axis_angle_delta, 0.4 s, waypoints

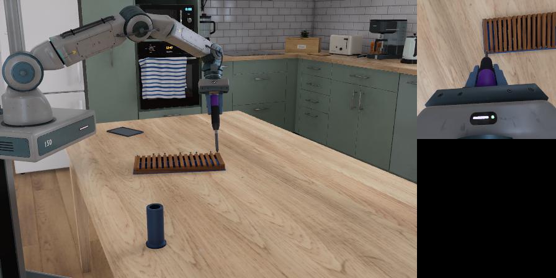R 555 421 169, 16 -36 -92, -92 -40 0, 32. Base. Camera 990 -1157 513, -27 93 -27, 96 28 0

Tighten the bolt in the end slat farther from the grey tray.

position: 0.5 -1.1 0.3; rotation: 0.87 0.49 -0.01 3.0; gripper: 2.2
base: 0.0 0.0 0.0
